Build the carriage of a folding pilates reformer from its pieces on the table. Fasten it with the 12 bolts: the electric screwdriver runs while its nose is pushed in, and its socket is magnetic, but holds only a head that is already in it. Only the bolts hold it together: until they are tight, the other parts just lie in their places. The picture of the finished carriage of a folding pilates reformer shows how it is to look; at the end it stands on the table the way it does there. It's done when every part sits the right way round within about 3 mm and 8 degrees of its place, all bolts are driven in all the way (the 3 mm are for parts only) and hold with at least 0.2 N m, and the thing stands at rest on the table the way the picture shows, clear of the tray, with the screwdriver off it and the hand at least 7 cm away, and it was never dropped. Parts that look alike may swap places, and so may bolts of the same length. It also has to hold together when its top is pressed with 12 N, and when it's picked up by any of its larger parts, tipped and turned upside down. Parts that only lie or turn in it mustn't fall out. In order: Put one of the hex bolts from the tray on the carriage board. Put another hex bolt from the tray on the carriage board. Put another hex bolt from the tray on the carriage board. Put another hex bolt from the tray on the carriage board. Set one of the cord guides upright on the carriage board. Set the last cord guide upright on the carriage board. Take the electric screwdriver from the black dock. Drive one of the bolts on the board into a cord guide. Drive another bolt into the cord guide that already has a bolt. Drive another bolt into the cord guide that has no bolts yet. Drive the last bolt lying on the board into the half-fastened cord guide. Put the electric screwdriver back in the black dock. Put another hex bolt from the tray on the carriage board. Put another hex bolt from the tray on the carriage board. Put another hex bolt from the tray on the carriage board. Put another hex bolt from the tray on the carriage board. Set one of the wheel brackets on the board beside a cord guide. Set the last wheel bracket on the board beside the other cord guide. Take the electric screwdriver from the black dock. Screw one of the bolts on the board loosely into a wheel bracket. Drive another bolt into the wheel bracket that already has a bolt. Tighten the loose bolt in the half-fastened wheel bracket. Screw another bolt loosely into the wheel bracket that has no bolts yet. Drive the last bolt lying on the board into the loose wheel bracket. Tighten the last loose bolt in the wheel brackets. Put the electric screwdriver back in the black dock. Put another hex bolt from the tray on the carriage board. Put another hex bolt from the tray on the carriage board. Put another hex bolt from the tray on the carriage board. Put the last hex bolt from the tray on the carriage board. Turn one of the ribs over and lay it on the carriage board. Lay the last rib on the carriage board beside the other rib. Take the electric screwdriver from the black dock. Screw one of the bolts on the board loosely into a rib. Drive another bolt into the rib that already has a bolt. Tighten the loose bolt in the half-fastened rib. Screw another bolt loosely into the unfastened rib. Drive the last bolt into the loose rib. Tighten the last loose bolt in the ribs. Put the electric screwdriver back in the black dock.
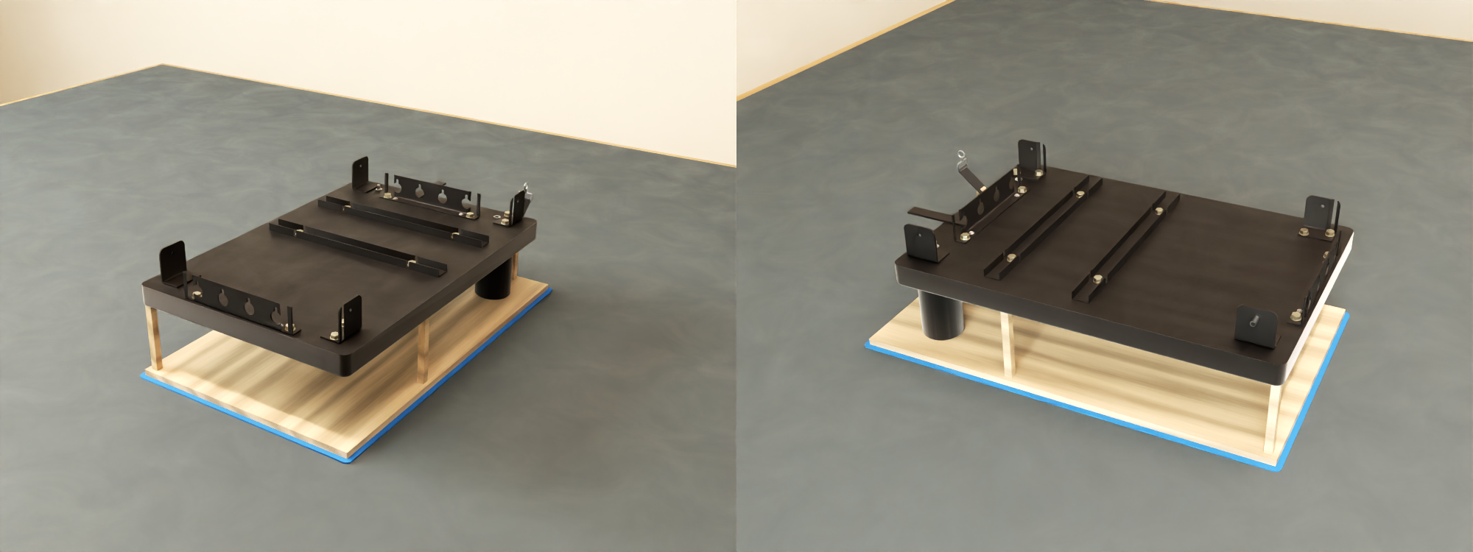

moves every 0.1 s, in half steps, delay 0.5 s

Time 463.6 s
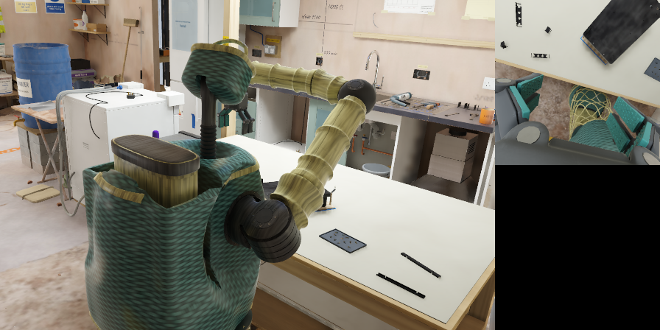C520 R490610655500600501575500433112e585560582

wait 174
R500498500
R500492500
R500484500e500484500
R500476500e500474502
R498470500e500466502
R498464500e500462500
R500456500e500454500
R500448498e502448500
R500442498e502442500
R500438500e502436502
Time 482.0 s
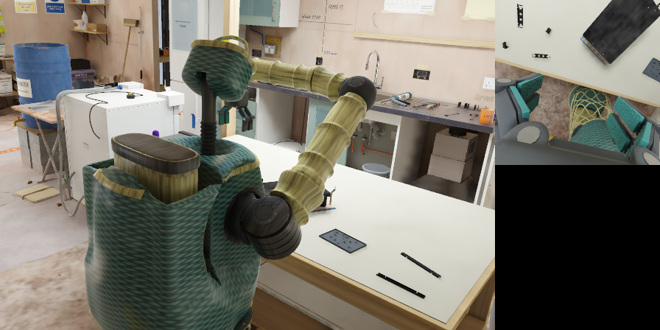C520 R490605655500600501574500433112e585555582

R500434500e504428506
R498430500e506422508
R498426500e508416512
R500424500e512410516
R500424500e518406520
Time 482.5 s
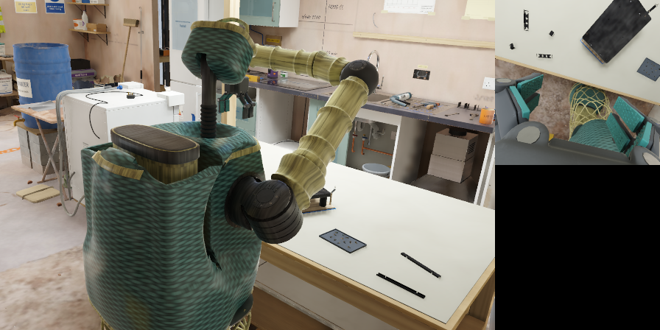C520 R490591655500600501575500433112e584541581

R500426500e522402526
R500428500e524398532
R498430500e528394536
R498432500e533392540
R500436500e537392544
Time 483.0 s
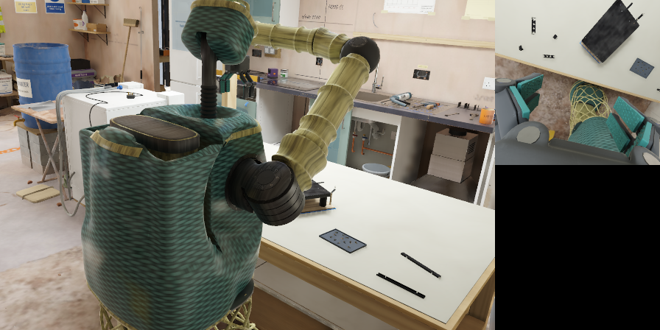C520 R490571655500600501574500433112e582523578

R500440500e541392545
R500446500e543394549
R498452500e545398551
R498460502e545404551
R498468502e545410551
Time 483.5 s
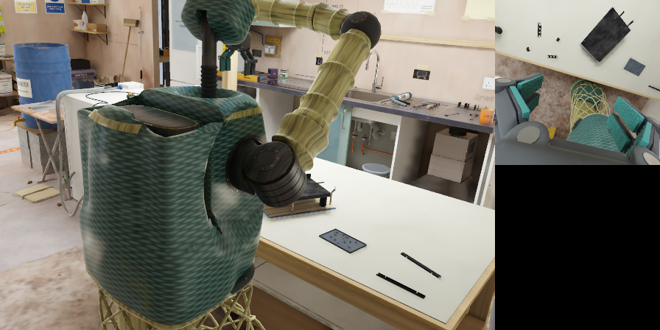C520 R490551655500600501574500433112e580507576

R500476500e545420549
R500482500e543432547
Re541444545
Re535456542
R500500500e530466534
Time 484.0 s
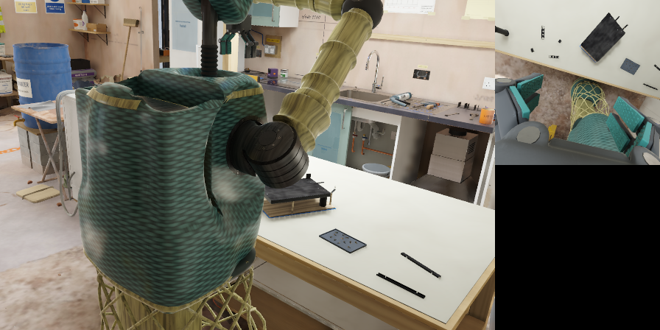C520 R490538655500600501574500433112e580494576

Re524474528
Re516482520
hold
hold
hold
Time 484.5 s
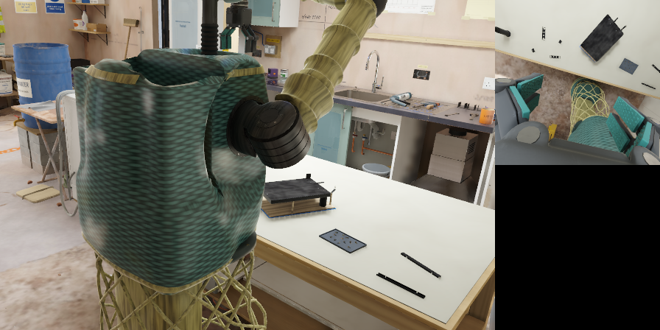C520 R490535655500600501574500433112e583488579

hold
hold
hold
hold
hold
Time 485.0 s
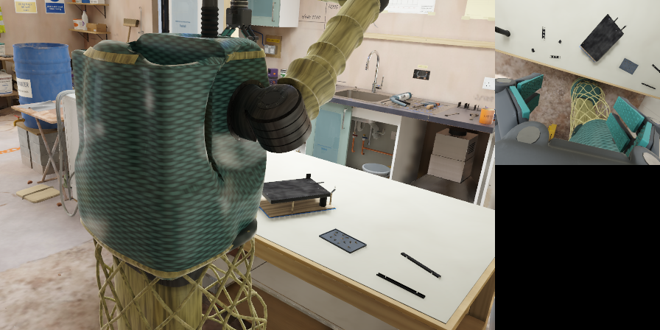C520 R490535655500600501574500433112e585486581

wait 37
B500500501
R498500500
R496500500 B500500502
R496500500 B500500503
R496498500500498500500 B500500504
R496498500 B500500505
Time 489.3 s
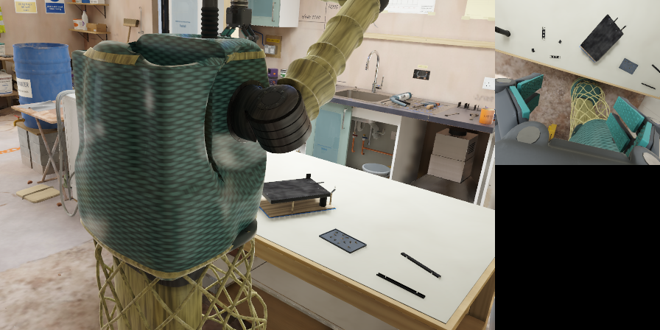C520 R489535655500600501575500433112e584486581

R496500500 B500500505
B500500505
R498500500 B500500506
R498500500 B500500507
R496500500 B500500507
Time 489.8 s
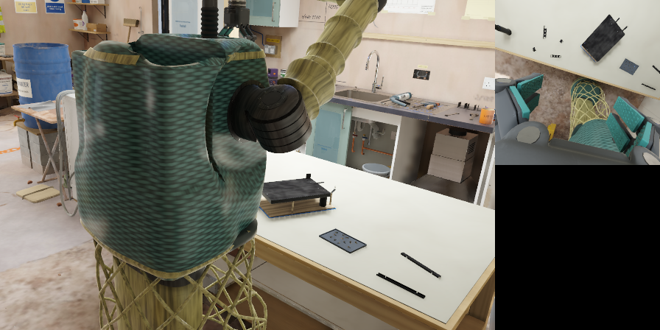C520 R487535656500600501576500435112e583486583

B500500508
R496498500 B500500509
R496498502500498500500 B500500509
B500500509
R498500500 B500500510
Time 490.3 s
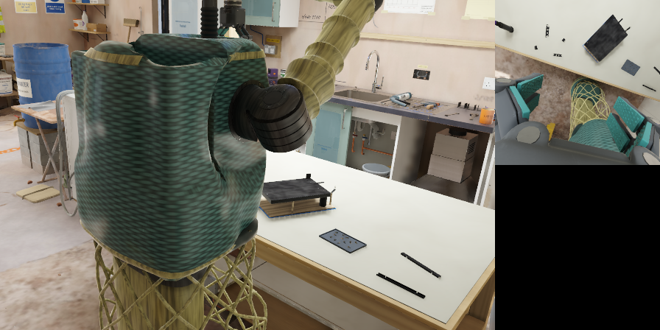C520 R483535656500600501577500437112e581486586

R498500498 B500500511
R496500500 B500500512
R496500500 B500500512
R496500500 B500500513
B500500513
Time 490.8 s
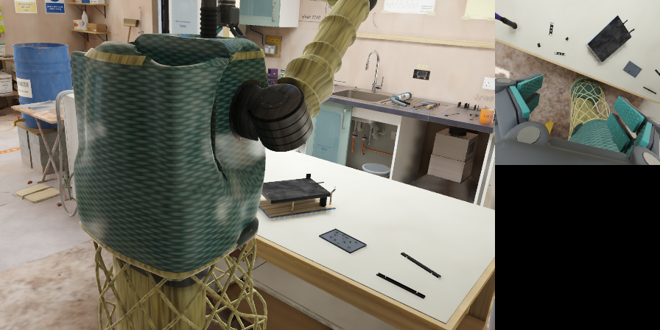C520 R477535657500600501580500440112e578486591

R498500500500498500500 B500500514
R498500500 B500500515
R496500500 B500500515
B500500515
B500500516
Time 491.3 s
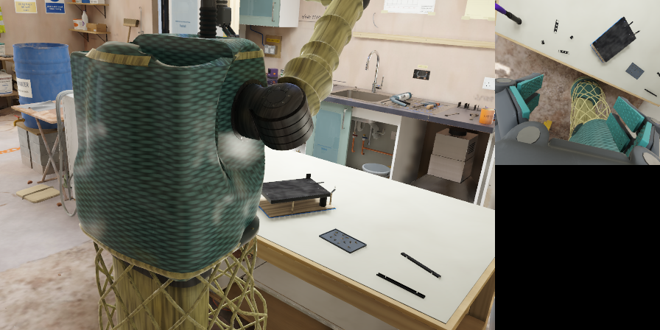C520 R470535657500600501583500444112e574486596

R498500498 B500500516
R496500500 B500500517
R496500500 B500500517
B500500518
R498500498 B500500518
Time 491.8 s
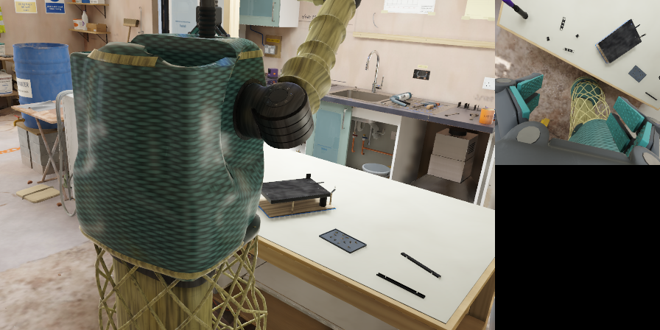C520 R461535657500600501587500450112e569486603

R498500498500498500500 B500500519
B500500519
R496500500 B500500519
B500500520
B500500521
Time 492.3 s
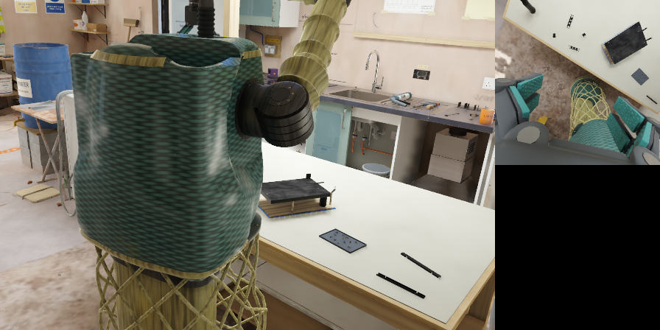C520 R451535656500600501590500456112e562486609

R498500500 B500500521
B500500521
R498500498 B500500521
B500500521
R498498498 B500500522
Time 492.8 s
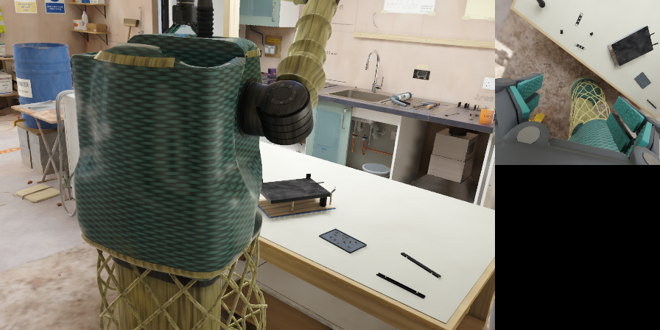C520 R440535655500600501593500464112e554486617

B500500523
R496500500 B500500523
B500500523
B500500523
R500500498500498500500 B500500524
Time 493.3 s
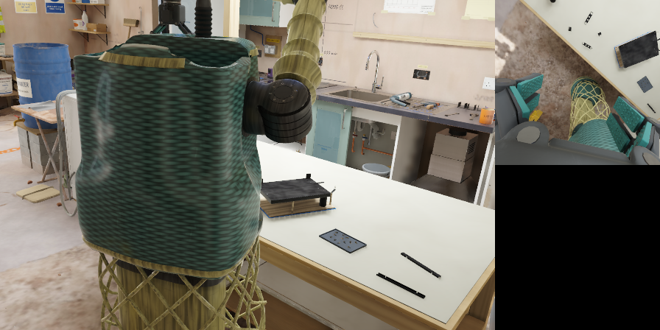C520 R429535652500600501596500471112e546486623

B500500524
B500500524
B500500524
B500500524
B500500524
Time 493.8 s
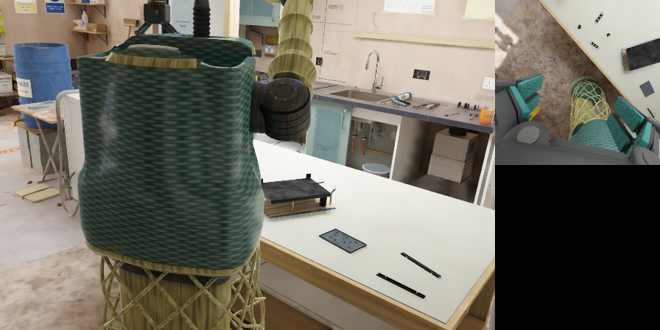C520 R416535648500600501598500481112e535486630

B500500524
R498500500 B500500525
B500500525
R498500498 B500500525
B500500525
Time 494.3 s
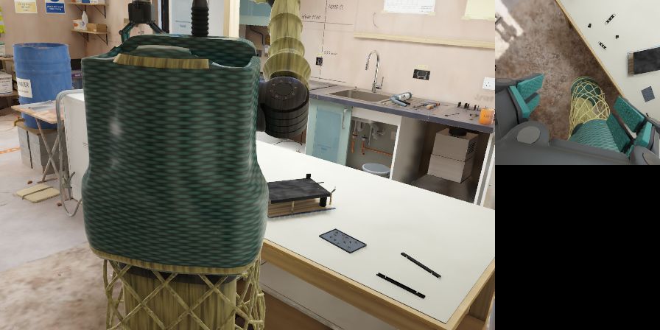C520 R404535642500600501600500490112e524486636

B500500525
B500500525
B500500525
B500500525
B500500525
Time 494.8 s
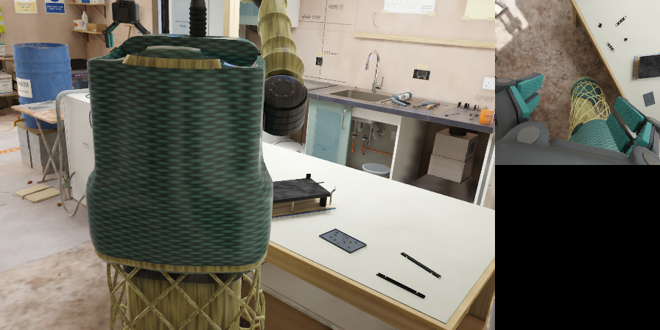C520 R392535635500600501600500500112e512486641

B500500526
B500500526
B500500525
B500500525
B500500525
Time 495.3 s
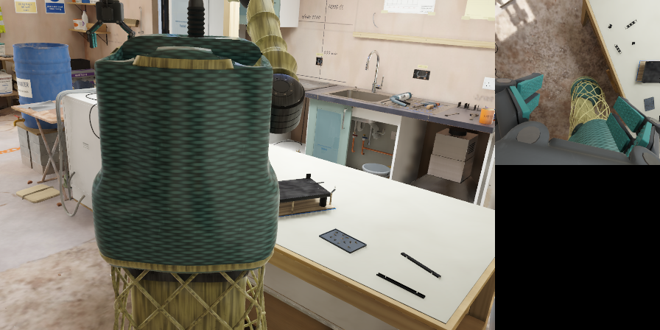C520 R381535628500600501600500510112e500486645

B500500525
B500500524
B500500524
B500500525
B500500524
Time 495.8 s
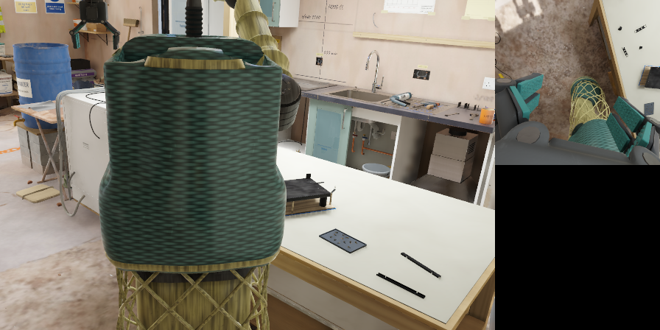C520 R371535619500600501598500519112e488486648

R500500500 B500500524
B500500524
B500500524
R502498502 B500500523
B500500523
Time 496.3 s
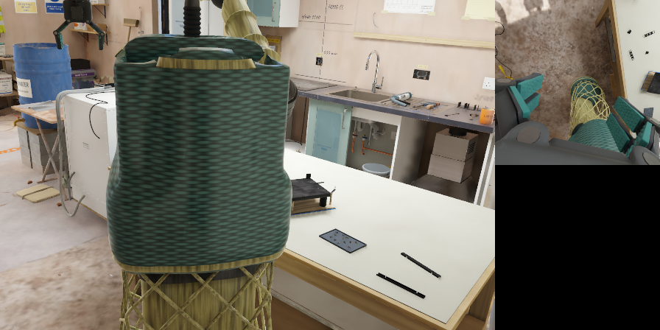C520 R362535609500600501596500528112e476486649

B500500523
B500500522
R500500500 B500500522
B500500522
B500500522
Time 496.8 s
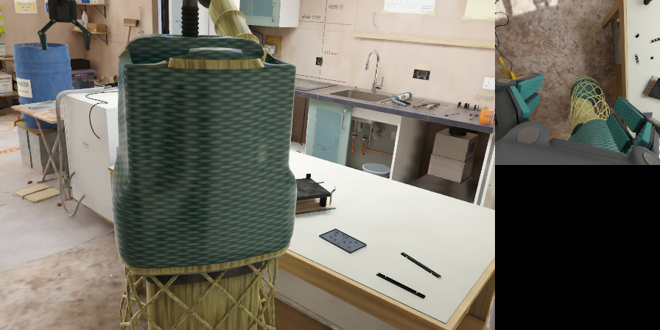C520 R354535600500600501593500537112e464486649

B500500522
R500500502500502500500 B500500521
B500500520
R502500502 B500500520
B500500520
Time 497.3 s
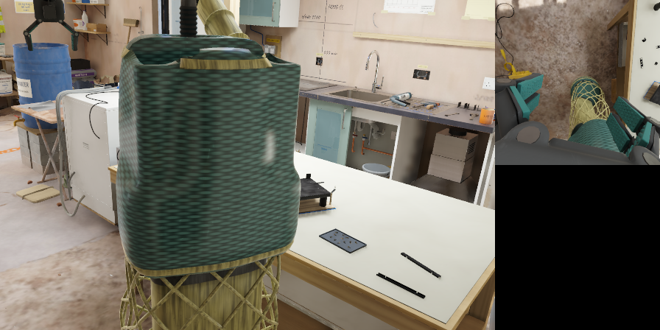C520 R348535590500600501589500545112e453486649

B500500519
R500500500 B500500519
R502500502 B500500519
B500500518
B500500517
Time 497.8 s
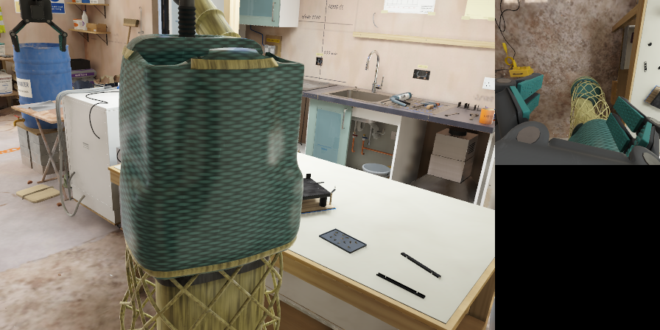C520 R343535581500600500586500551112e443486647

R500500502 B500500517
B500500517
B500500516
R502500502500502500500 B500500515
B500500515
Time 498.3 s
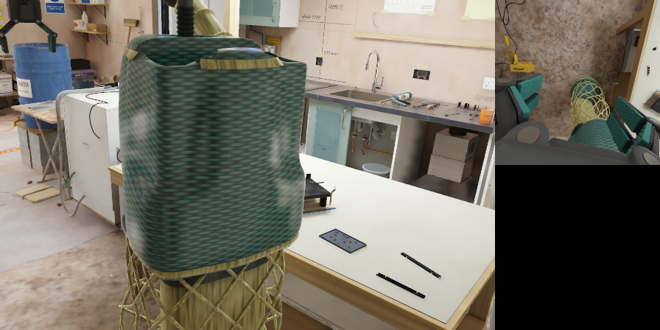C520 R339535572500600500582500557112e434486646

B500500515
R500498500 B500500514
R500498502 B500500514
B500500513
R502500502 B500500512
